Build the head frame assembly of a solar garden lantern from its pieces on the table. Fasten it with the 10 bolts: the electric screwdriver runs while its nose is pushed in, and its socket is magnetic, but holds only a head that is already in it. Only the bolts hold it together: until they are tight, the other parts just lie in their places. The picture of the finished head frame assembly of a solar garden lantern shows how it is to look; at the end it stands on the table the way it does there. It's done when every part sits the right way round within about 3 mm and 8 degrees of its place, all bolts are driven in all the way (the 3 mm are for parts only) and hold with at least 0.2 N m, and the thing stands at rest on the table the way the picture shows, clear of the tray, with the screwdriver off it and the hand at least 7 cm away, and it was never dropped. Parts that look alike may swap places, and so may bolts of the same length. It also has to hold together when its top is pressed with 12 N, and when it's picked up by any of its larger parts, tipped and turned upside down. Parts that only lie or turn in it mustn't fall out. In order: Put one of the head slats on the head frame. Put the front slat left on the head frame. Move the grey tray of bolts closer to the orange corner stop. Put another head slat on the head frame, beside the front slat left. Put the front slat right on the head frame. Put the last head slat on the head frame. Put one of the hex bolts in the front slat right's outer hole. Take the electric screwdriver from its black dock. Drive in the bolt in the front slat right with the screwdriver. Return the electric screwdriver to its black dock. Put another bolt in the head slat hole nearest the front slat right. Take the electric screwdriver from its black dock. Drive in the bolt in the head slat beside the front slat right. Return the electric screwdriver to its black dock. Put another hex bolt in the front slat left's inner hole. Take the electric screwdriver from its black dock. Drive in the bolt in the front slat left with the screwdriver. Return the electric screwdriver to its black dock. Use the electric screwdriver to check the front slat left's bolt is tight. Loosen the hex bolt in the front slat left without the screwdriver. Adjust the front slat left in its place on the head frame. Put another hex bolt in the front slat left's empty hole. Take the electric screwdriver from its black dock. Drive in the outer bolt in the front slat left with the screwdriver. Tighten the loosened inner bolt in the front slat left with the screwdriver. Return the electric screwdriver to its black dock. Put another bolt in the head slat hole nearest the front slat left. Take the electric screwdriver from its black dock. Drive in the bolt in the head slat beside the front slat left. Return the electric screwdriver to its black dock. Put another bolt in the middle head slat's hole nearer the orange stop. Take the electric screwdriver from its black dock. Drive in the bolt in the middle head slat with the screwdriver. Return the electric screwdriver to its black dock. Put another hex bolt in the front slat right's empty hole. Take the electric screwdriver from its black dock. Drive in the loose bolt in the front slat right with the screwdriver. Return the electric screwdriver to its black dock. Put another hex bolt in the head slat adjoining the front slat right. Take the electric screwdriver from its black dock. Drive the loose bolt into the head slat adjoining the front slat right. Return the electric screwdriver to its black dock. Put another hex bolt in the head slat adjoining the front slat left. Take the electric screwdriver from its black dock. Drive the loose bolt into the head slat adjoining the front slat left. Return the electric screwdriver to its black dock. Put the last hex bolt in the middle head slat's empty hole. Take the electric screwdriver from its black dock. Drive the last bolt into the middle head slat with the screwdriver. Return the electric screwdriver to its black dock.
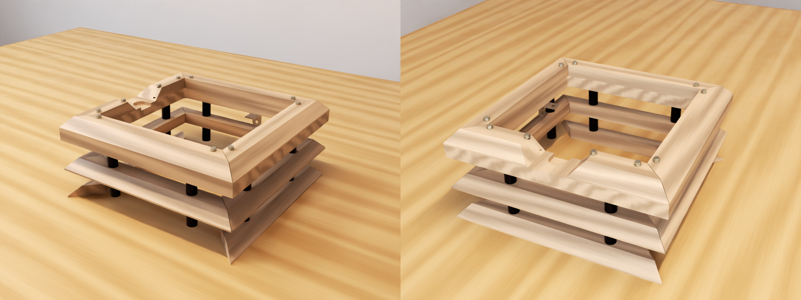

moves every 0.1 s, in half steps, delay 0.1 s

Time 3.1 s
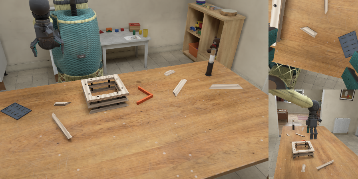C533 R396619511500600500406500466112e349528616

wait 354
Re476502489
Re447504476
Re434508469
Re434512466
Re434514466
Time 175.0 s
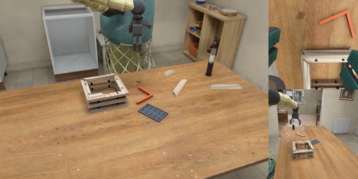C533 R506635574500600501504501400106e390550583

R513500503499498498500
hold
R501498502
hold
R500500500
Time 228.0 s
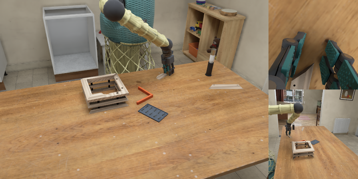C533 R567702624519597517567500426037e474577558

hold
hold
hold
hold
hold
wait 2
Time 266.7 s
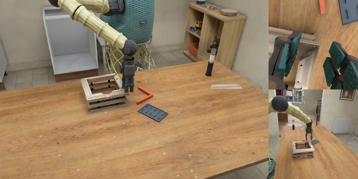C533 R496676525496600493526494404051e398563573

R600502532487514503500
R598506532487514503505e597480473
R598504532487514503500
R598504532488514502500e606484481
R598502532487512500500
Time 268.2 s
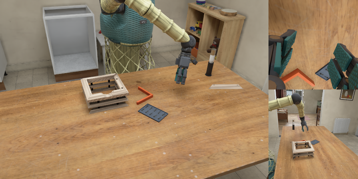C533 R575678550485593467493466406070e483555566

R599504536510496497500e564532510
R600504535512496496500
R598504532513496494505e560538511
R598504532512496493500
R599504533512496493500e559542516
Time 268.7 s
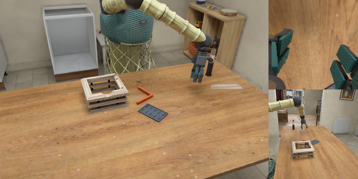C533 R602679559488597477495476403075e502563570

R602502533512496493500
R602506533512496496504e564548522
R600504532511496494500
R599508533512496493500e565550530
R598506532512494493500
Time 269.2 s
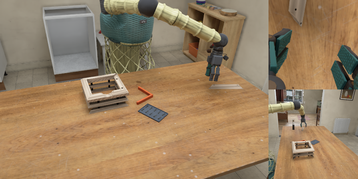C533 R629680568494599488497488401079e520575576

R598506532511494494504e567552538
R591504529509496495500
R578508530508498494500
R563518524508498494500
R547528516e535546528
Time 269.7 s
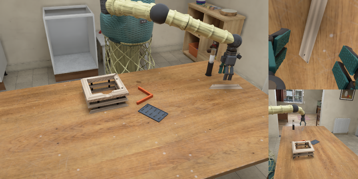C533 R653682577498600498501498400083e538588587

R529538510503498497500
R514540504
R503534500
R502518499
R500508497
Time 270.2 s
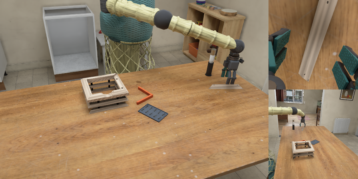C533 R659691578499600501502501400083e545598592

R500504500
hold
hold
hold
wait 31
R500498500500500500495
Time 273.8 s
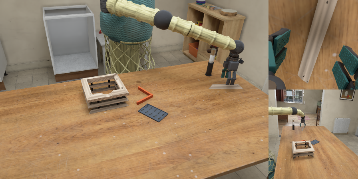C533 R659692578499600500502500400083e545598592

R499496498
R499492498499500498475
R499486498
R497488497500498500486
R499500498
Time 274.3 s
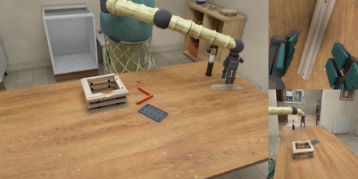C533 R658690578500600500502500400052e544597592

R500512500
R500512500
R500508500
hold
hold
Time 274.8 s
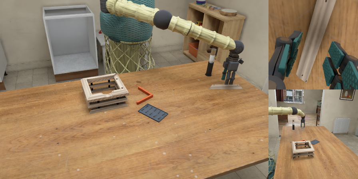C533 R658692578500600500503500400049e545598592

hold
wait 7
R500500500500500500496
R500502500
R501508502500500500493
R503516500
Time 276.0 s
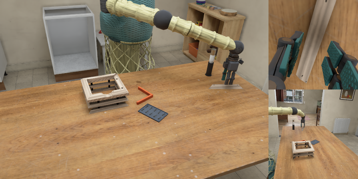C533 R658692578500600500503500400039e545598592

R502522499
R500526500
R497524500
R499522498
R499520498
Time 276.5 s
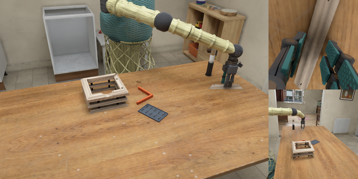C533 R658699577500600500503500400038e546602593

R498518501e498518501
R498514501
R500508500
hold
hold
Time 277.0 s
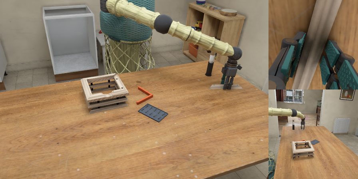C533 R658702577500600500503500400038e546605594

hold
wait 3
R500500500500500500489
hold
hold
hold
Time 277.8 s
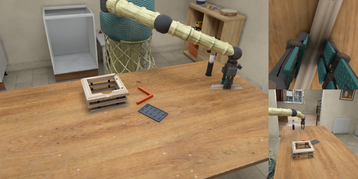C533 R658702577500600500503500400027e546605594

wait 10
R498504501
R491504502
R483504501
R474504500
R472504500
